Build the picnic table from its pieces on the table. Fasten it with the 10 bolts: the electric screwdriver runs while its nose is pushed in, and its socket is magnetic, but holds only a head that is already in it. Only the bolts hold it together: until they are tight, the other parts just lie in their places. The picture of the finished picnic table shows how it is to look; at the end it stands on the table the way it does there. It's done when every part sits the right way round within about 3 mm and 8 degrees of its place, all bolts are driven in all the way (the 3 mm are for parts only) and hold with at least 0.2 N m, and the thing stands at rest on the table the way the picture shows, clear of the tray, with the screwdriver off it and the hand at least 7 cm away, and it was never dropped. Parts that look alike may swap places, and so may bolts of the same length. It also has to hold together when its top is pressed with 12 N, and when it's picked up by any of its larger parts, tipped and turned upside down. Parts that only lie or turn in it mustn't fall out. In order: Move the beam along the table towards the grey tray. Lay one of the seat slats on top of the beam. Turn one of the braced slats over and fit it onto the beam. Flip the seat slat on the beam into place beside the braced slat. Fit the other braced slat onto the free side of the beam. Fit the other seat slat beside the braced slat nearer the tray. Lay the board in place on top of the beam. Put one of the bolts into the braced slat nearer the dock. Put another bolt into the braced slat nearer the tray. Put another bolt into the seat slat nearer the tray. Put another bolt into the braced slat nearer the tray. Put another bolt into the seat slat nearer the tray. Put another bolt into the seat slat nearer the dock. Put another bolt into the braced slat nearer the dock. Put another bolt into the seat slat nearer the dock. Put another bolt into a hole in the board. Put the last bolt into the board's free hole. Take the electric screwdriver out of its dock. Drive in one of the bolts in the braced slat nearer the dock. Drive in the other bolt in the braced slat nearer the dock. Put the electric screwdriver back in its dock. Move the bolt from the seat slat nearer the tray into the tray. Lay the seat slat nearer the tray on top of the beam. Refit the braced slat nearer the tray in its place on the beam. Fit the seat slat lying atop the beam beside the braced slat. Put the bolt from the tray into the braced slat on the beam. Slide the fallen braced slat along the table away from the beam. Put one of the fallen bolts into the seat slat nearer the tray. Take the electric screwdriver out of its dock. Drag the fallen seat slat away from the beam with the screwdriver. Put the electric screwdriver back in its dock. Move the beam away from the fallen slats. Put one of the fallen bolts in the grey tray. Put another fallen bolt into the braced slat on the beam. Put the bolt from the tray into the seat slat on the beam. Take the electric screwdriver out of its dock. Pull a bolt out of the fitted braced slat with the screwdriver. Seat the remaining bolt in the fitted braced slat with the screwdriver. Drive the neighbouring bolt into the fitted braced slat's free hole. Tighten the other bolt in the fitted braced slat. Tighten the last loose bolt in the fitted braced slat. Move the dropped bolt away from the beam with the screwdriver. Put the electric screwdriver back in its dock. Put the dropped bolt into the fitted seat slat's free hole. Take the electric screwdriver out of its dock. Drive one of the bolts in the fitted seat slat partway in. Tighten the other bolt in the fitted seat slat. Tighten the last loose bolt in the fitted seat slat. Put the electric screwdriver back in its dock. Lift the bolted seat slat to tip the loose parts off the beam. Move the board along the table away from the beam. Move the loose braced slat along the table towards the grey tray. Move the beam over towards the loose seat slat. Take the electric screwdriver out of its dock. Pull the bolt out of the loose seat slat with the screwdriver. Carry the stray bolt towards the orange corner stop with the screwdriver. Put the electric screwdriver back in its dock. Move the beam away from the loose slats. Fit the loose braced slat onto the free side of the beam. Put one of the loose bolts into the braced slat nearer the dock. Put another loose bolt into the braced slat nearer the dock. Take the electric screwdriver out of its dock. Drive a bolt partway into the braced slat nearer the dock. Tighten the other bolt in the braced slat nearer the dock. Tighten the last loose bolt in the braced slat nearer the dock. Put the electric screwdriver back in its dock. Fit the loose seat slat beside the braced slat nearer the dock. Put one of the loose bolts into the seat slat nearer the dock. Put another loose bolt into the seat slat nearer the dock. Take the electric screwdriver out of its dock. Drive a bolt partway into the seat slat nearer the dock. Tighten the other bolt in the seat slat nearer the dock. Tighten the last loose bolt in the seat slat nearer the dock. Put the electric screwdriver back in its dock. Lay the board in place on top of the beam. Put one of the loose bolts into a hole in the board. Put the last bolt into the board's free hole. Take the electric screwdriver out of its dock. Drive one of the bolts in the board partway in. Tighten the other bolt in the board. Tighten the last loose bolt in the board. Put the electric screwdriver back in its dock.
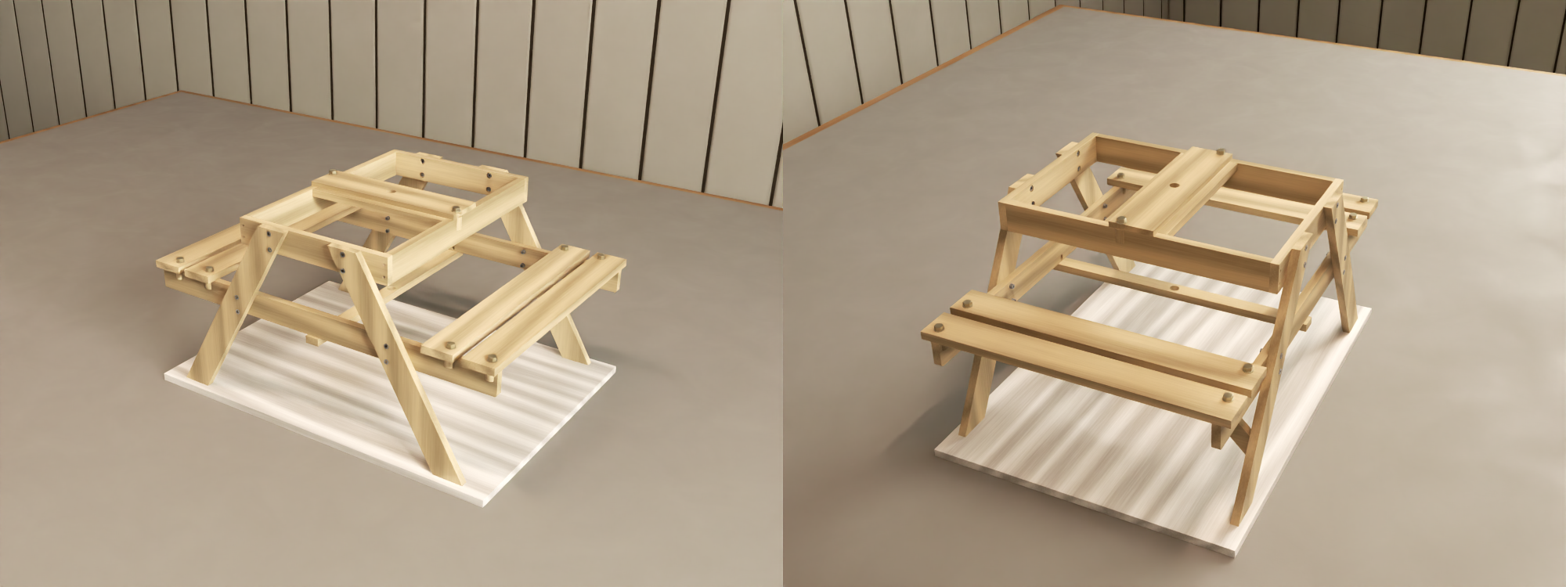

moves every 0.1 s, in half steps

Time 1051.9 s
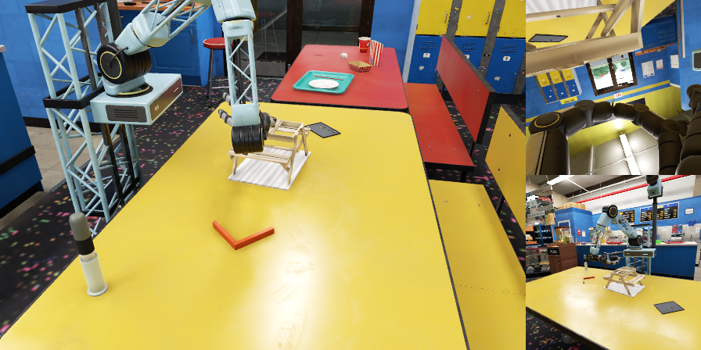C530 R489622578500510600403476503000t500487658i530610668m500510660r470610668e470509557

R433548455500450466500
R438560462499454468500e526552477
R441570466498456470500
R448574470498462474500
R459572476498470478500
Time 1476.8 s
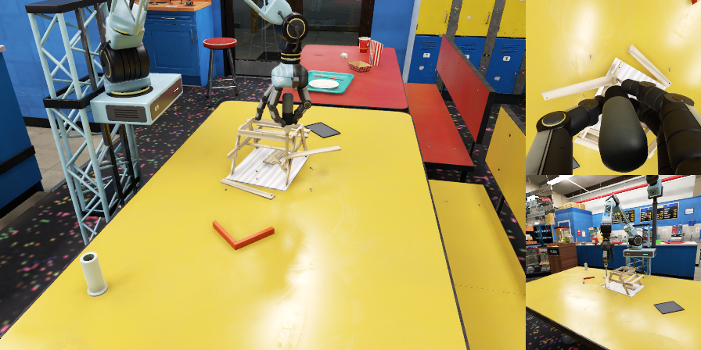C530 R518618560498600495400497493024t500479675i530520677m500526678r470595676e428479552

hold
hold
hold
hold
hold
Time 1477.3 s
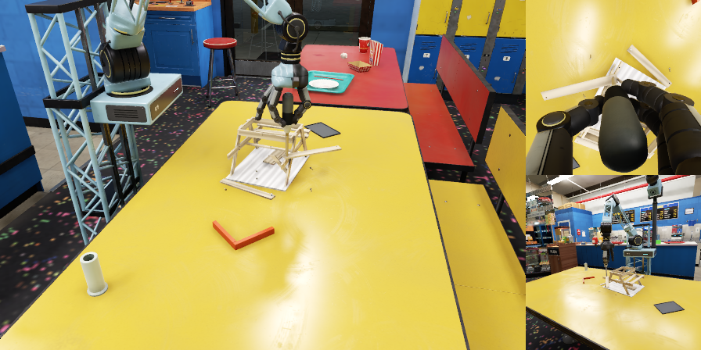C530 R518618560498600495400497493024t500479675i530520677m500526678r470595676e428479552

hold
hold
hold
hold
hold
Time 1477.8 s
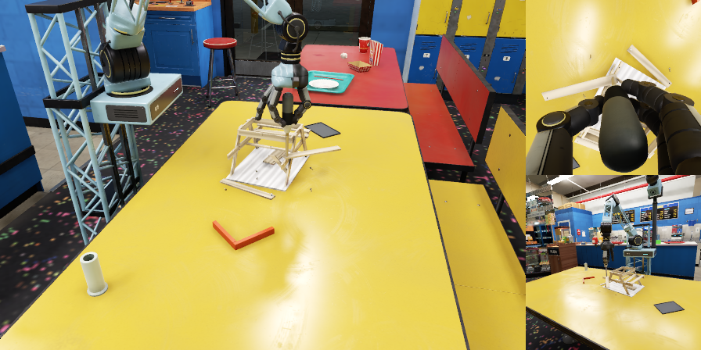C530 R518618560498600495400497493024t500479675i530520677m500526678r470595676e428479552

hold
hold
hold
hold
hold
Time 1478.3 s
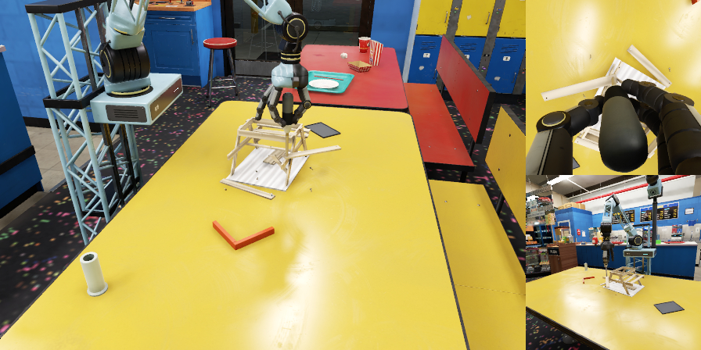C530 R518618560498600495400497493024t500479675i530520677m500526678r470595676e428479552

hold
hold
hold
hold
hold
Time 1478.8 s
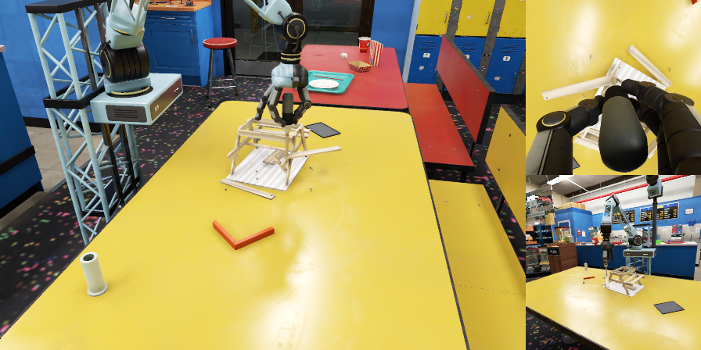C530 R518618560498600495400497493024t500479675i530520677m500526678r470595676e428479552

hold
hold
hold
hold
hold
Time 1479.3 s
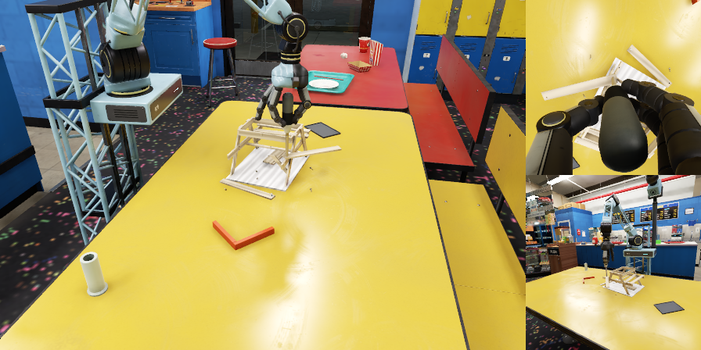C530 R518618560498600495400497493024t500479675i530520677m500526678r470595676e428479552

hold
hold
hold
hold
hold
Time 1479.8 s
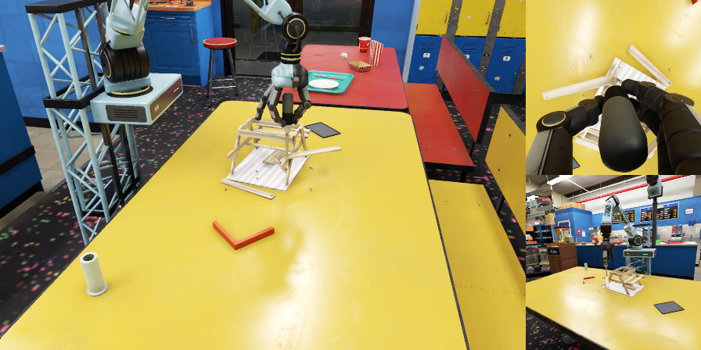C530 R518618560498600495400497493024t500479675i530520677m500526678r470595676e428479552

hold
hold
hold
hold
hold
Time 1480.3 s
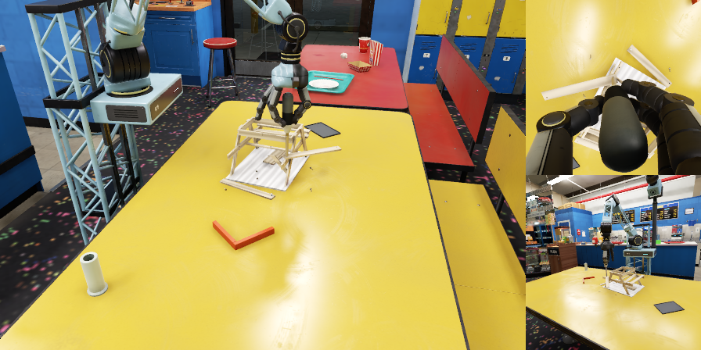C530 R518618560498600495400497493024t500479675i530520677m500526678r470595676e428479552

hold
hold
hold
hold
hold
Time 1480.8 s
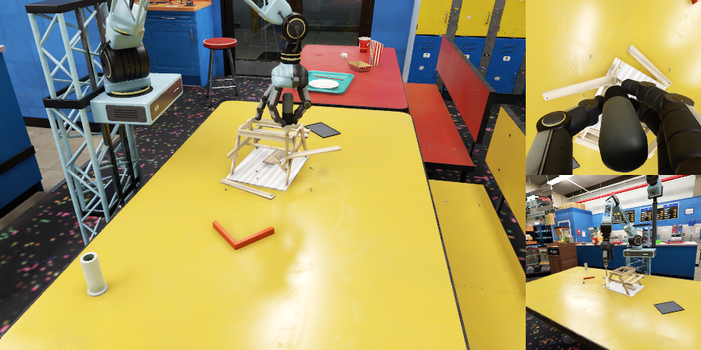C530 R518618560498600495400497493024t500479675i530520677m500526678r470595676e428479552

hold
hold
hold
hold
hold
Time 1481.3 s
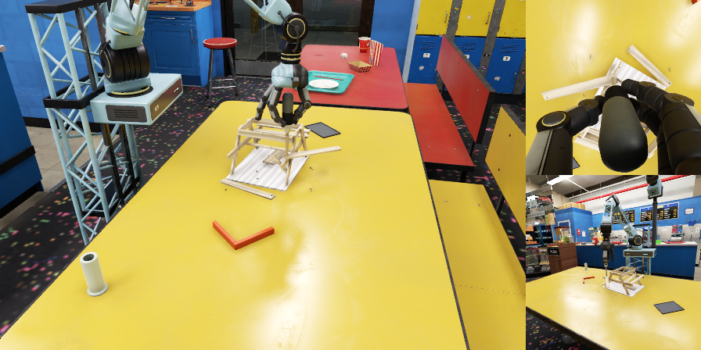C530 R518618560498600495400497493024t500479675i530520677m500526678r470595676e428479552

hold
hold
hold
hold
hold
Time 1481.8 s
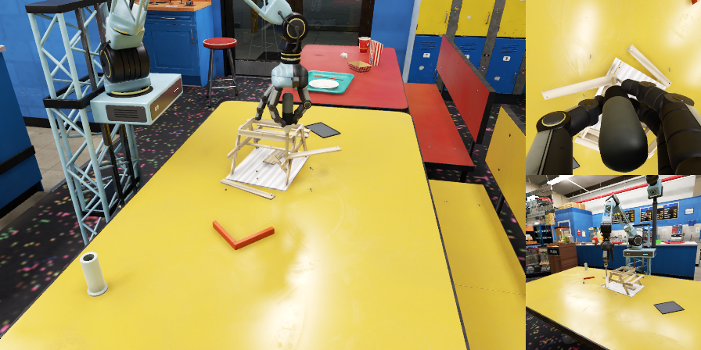C530 R518618560498600495400497493024t500479675i530520677m500526678r470595676e428479552

hold
hold
hold
hold
hold
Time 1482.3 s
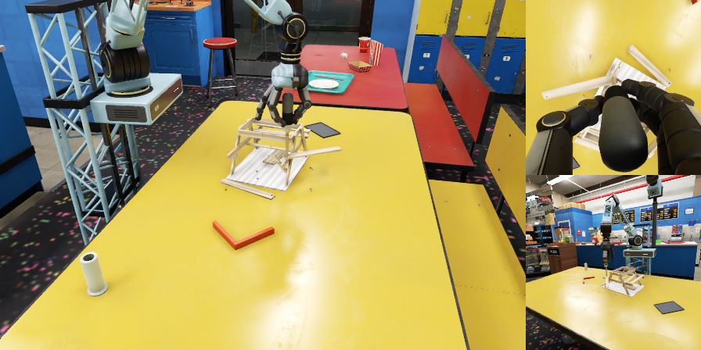C530 R518618560498600495400497493024t500479675i530520677m500526678r470595676e428479552

hold
R500498500e498502495
R499500502e499506488
R499502502
hold
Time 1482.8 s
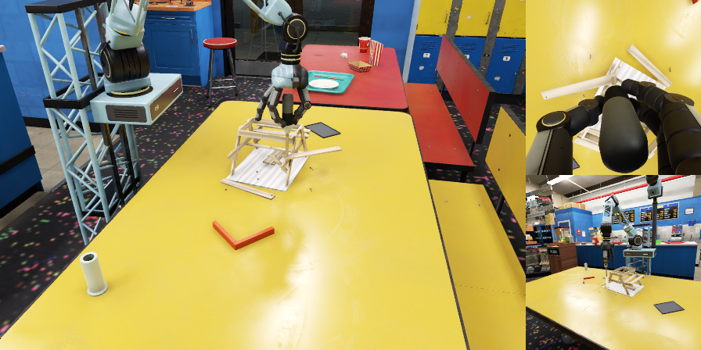C530 R518618560498600494400497493024t500479675i530520677m500526678r470595676e428479550

R499500506494500499500e503500504
R497502519482500500500
R495504534471500498500e524488549
R497510544465500497500e534498543
R495514543462500498500e544508533
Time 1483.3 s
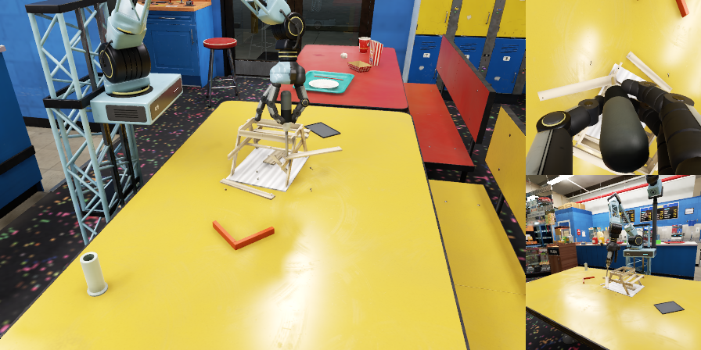C530 R518619566499597476400498494024t500479675i530520677m500526678r470595676e432478557

R496516541462500498500e555520525
R500512538468500496500e551522516
R499504522482500500500
R500492504496500500500
R499482493504500500500
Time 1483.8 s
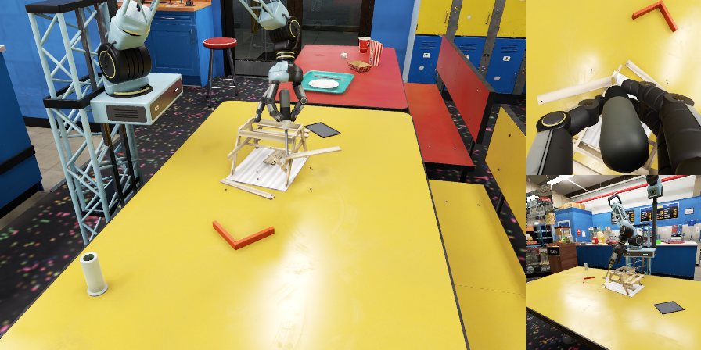C530 R517620572501590456400498494024t500479675i530520677m500526678r470595676e441481561

R499478493507500499500
hold
R500494500502500501500
hold
hold
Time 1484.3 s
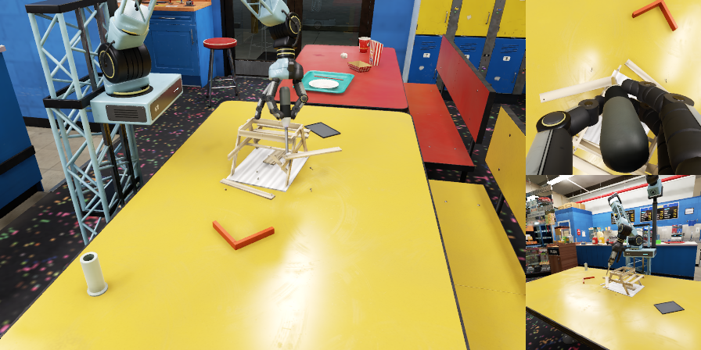C530 R517618571500591459400498494024t500479675i530520677m500526678r470595676e438480560

hold
hold
hold
hold
hold
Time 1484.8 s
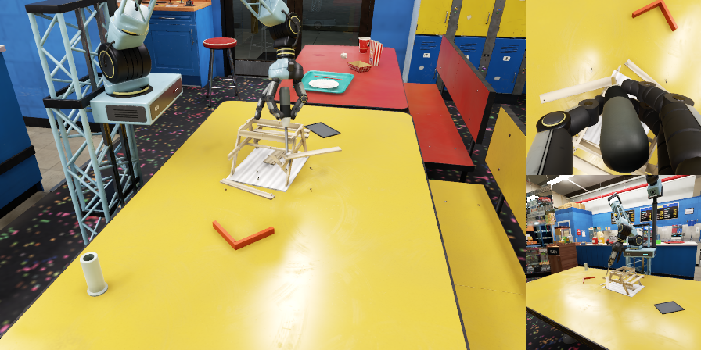C530 R517618571500591459400498494024t500479675i530520677m500526678r470595676e438480560

hold
hold
hold
hold
hold
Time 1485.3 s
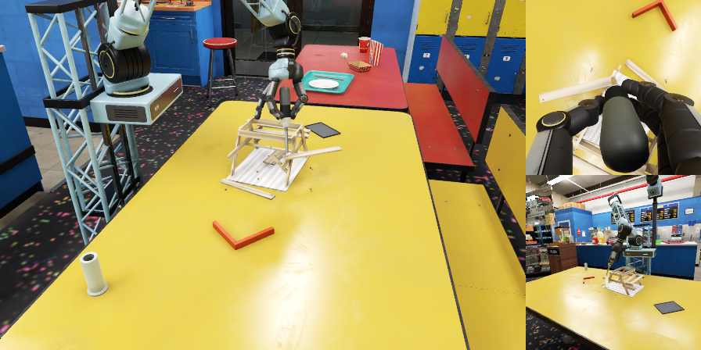C530 R517618571500591459400498494024t500479675i530520677m500526678r470595676e438480560

hold
hold
hold
hold
hold
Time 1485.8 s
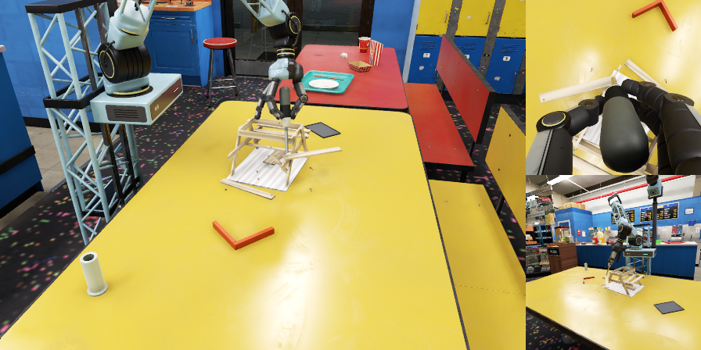C530 R517618571500591459400498494024t500479675i530520677m500526678r470595676e438480560

hold
hold
hold
hold
hold
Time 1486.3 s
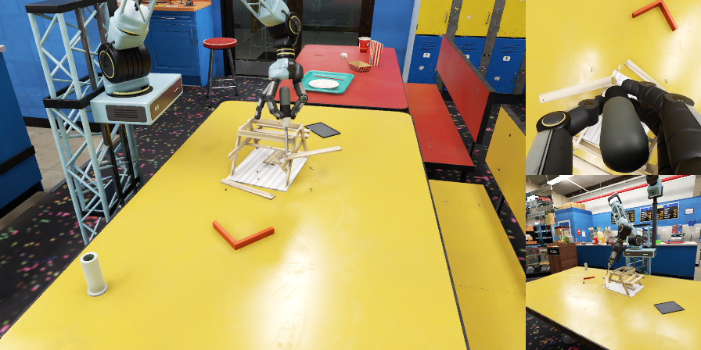C530 R517618571500591459400498494024t500479675i530520677m500526678r470595676e438480560

hold
hold
hold
hold
hold
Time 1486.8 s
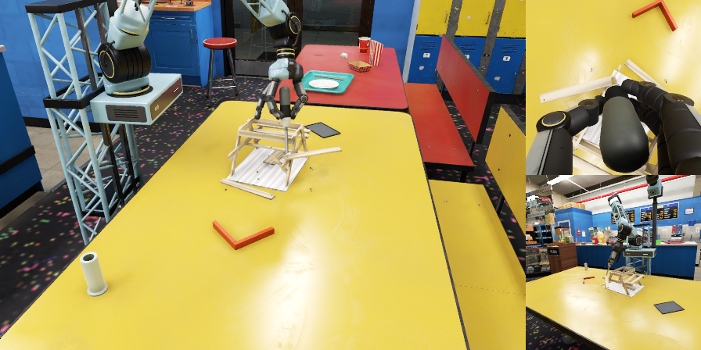C530 R517618571500591459400498494024t500479675i530520677m500526678r470595676e438480560

hold
hold
hold
hold
hold
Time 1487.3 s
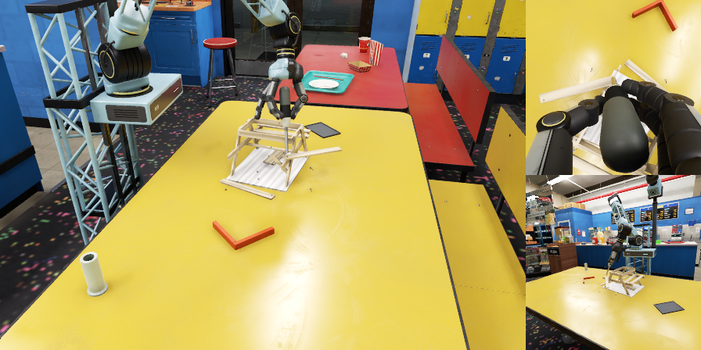C530 R517618571500591459400498494024t500479675i530520677m500526678r470595676e438480560

hold
hold
hold
hold
hold
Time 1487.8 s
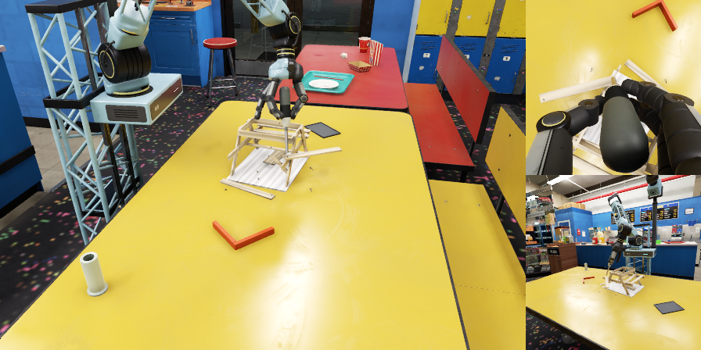C530 R517618571500591459400498494024t500479675i530520677m500526678r470595676e438480560

hold
hold
hold
hold
hold
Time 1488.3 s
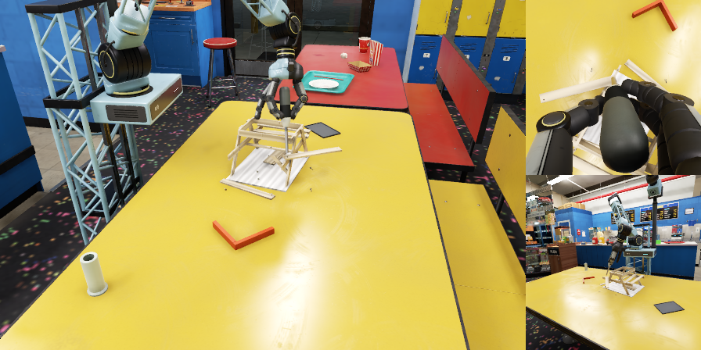C530 R517618571500591459400498494024t500479675i530520677m500526678r470595676e438480560

hold
hold
R501496498503500499500
R500492496504500500500
R500490487512500502500
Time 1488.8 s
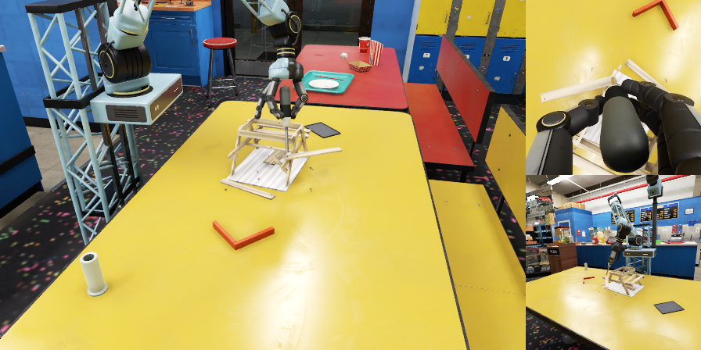C530 R517617570500592462400498494024t500479675i530520677m500526678r470595676e437480560

R501488473523500503500
R503488461532500504500
R504490454537500504500
R505494462534500505500e466532416
R503498472526500503500
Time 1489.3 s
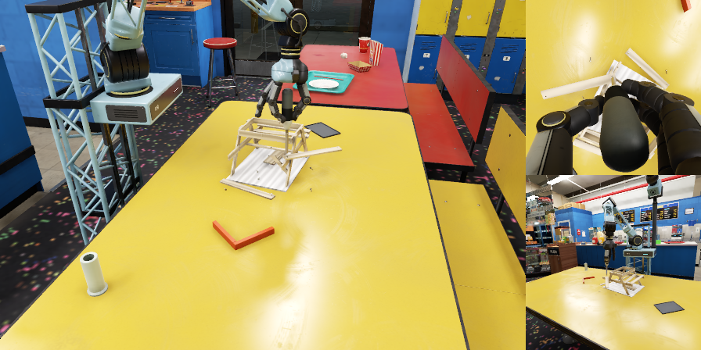C530 R518616562497599489400496493024t500479675i530520677m500526678r470595676e428483543

R503500481515518501500
R505498491506554501500
R509496496500582500500
R510496494498590499500
R508498493500592500500
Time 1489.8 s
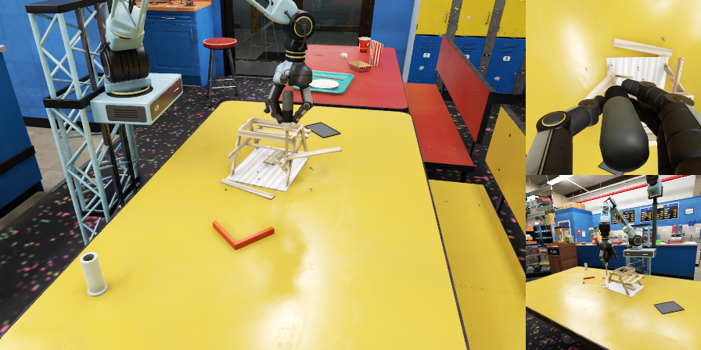C530 R520616559493600497415496552024t500479675i530520677m500526678r470595676e429484544

R506498492500592500500
R505498491500590500500
R503496490498590499500
R499496488498592499500i500480492
R498498490500592500500
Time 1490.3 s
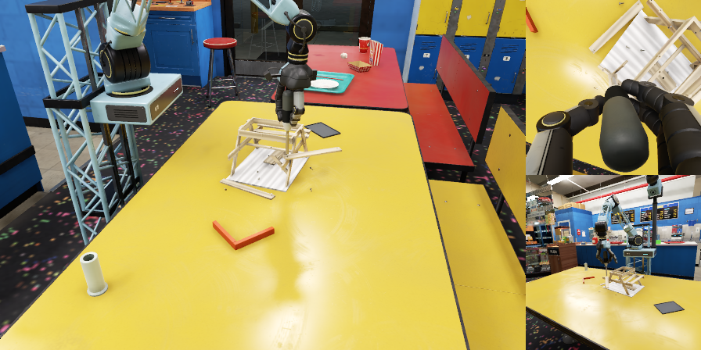C530 R521616557493600503485496599024t500479675i530520677m500526678r470595676e431480552

R498496492500592500500e499490520
R496496491500590500500
R493498492500590500500
R492496494500592500500
R492496494500592500500
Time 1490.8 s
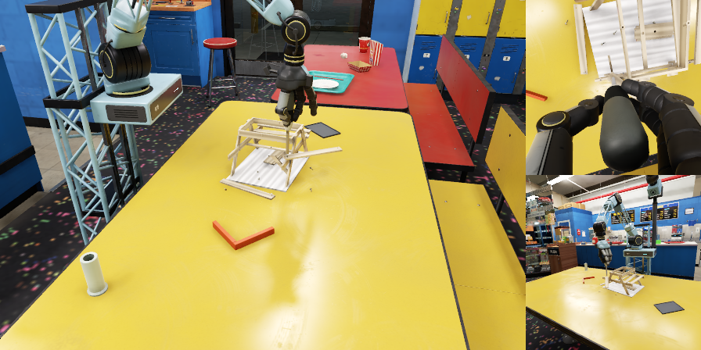C530 R520616555498600507566496575024t500479675i530520677m500526678r470595676e430477559

R490496493500590500500
R488498498500590500500
R491496500500592500500
R490496502500590500500
R490498502500588500500
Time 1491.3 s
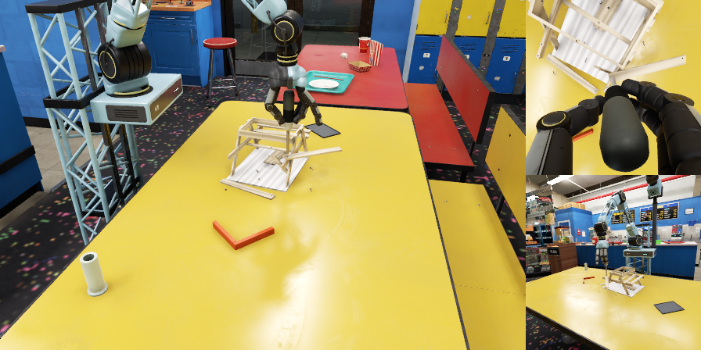C530 R517616554504600506600496499024t500480675i530520677m500526678r470595676e429472569

R489498503500588500500
R490498506500586500500
R494496508500584500500
R494498508500582500500
R495498509500582500500
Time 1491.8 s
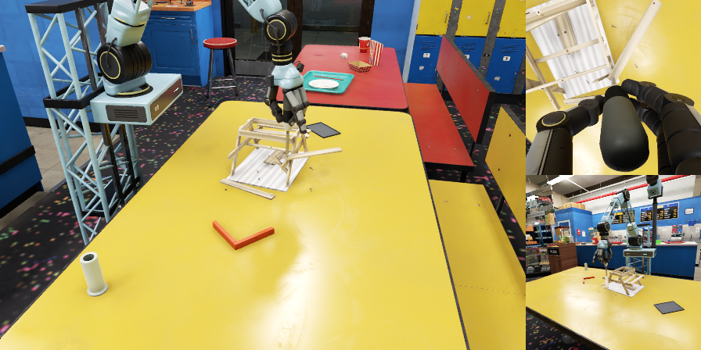C530 R515616556507600501568496427024t500480675i530520677m500526678r470595676e429469579

R495496509500582500500
R498496508500580500500
R500498509498578499500
R500498509498580499500
R502496510500580500500e509500525
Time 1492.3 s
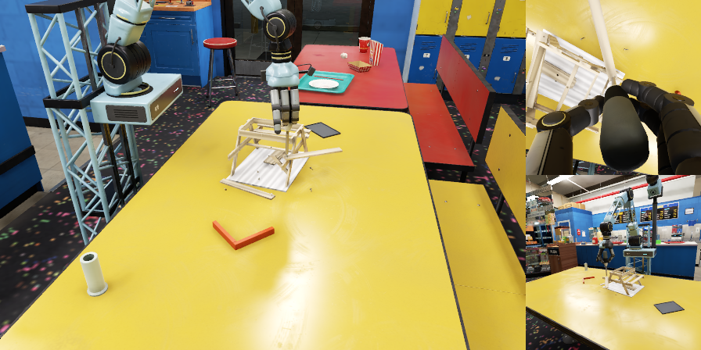C530 R515616558506600496498496400024t500480675i530520677m500526678r470595676e430468589

R504496509500580500500
R505498507500580500500
R506500510500580500500
R506498506498582499500
R510498503498584499500
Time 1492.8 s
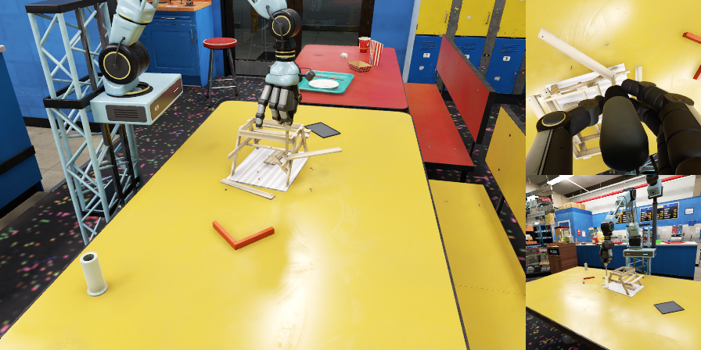C530 R516616560501600493429496430024t500480675i530520677m500526678r470595676e435469596

R512496504500586500500
R510498503500588500500t500523490
R509500500500590500500
R508498498499592502500
R509498496499590502500e525514520
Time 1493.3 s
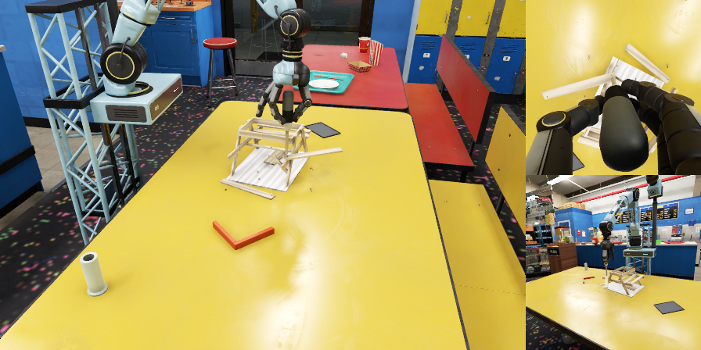C530 R519616560495600495400495507024t500479675i530520677m500526678r470595676e442473604

R508498498498564499500
R501498498498526499500
hold
R500496500500500500500
hold
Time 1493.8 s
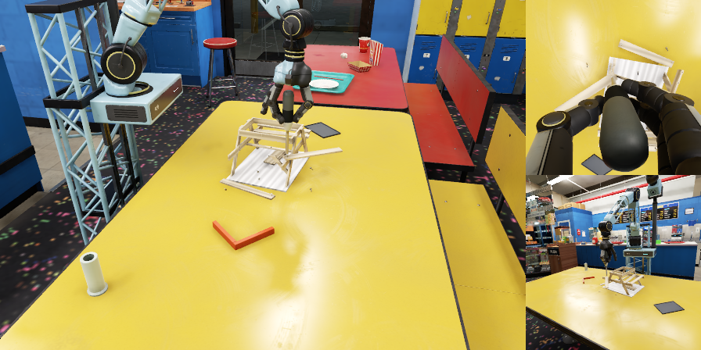C530 R520616560494600495404496528024t500479675i530520677m500526678r470595676e444474606

hold
hold
hold
hold
hold
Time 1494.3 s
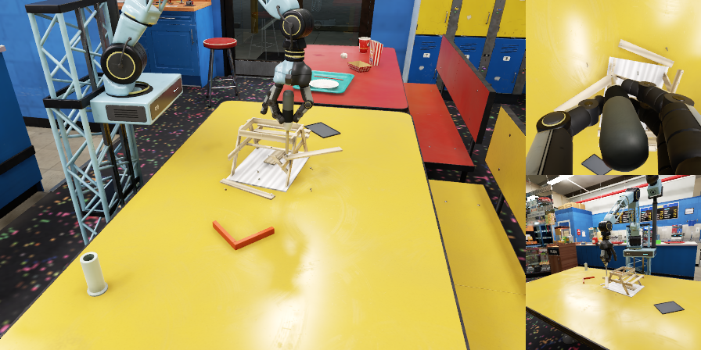C530 R520616560494600495404496527024t500479675i530520677m500526678r470595676e444474606

hold
hold
hold
R500500500
R501504498
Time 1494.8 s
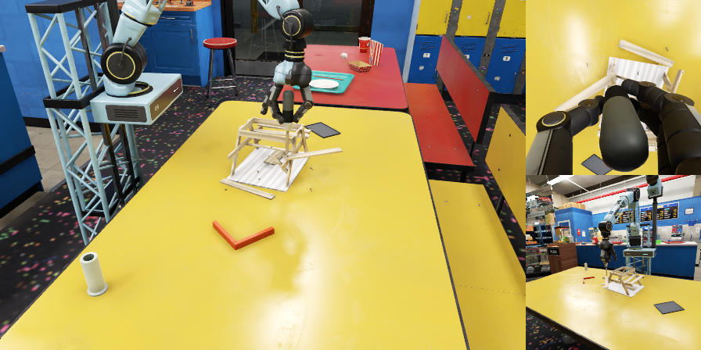C530 R520616560494600495404496527024t500479675i530520677m500526678r470595676e444474606

R502506496e511508508
R502504496
hold
hold
hold
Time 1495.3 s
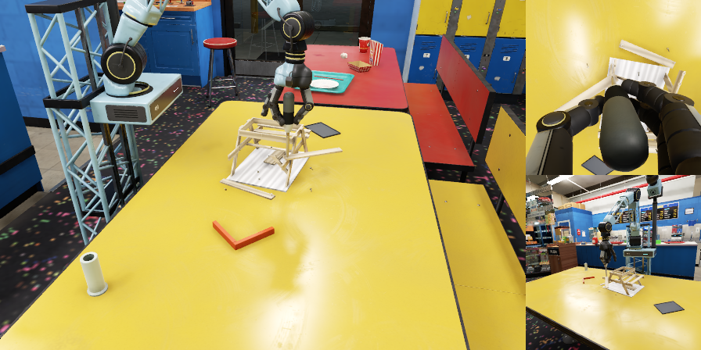C530 R520617559494600495404496527024t500479675i530520677m500526678r470595676e445475607

hold
hold
hold
hold
hold
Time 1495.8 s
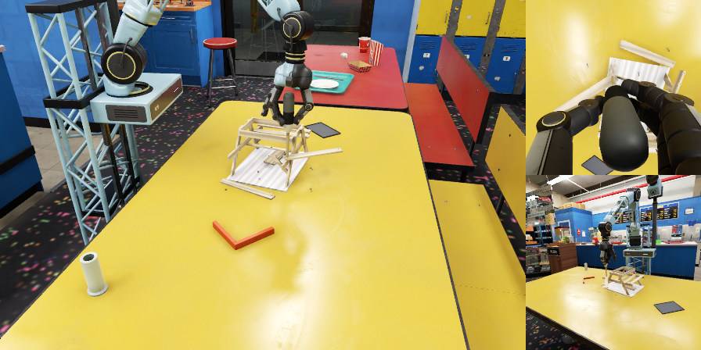C530 R520617559494600495404496527024t500479675i530520677m500526678r470595676e445475607

hold
R500498500
R500500500e506504510
hold
R500500500
